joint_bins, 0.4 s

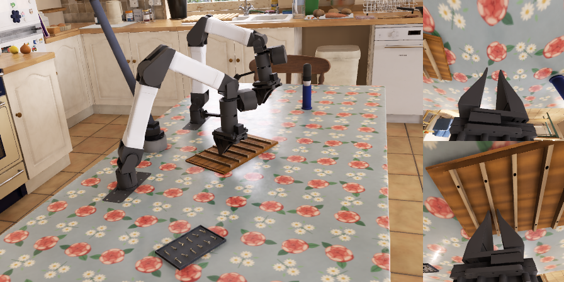R joints 41 22 99 59 90 63, 291 -46 791, 0 0 -100, 38 93 0, 15. L joints -3 3 107 61 86 -23, 342 323 855, 16 -6 -98, 35 94 0, 24. Camera 767 -1321 1389, -34 86 -38, 94 34 -7

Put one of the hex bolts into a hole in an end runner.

128 127 127 130 128 127 51 128 128 128 128 128 128 81
